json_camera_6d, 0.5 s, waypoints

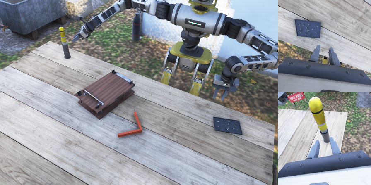R -451 -377 1440, -80 41 43, 3 -70 71, 34. L 414 23 1069, -6 72 70, -96 -24 16, 29. Base. Camera 921, 6 -71 -70
{"right": {"position": [-0.451, -0.377, 1.440], "rotation": [-0.593, -0.586, -0.553, 0.027, -0.700, 0.713], "gripper": 0.034}, "left": {"position": [0.414, 0.023, 1.069], "rotation": [-0.280, 0.657, -0.701, -0.958, -0.237, 0.160], "gripper": 0.029}, "base": [0.000, 0.000, 0.000]}

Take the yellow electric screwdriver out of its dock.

{"right": {"position": [-0.491, -0.369, 1.449], "rotation": [-0.595, -0.585, -0.552, 0.027, -0.701, 0.713], "gripper": 0.058}, "left": {"position": [0.413, 0.023, 1.069], "rotation": [-0.280, 0.657, -0.701, -0.958, -0.237, 0.160], "gripper": 0.029}, "base": [0.000, 0.000, 0.000]}
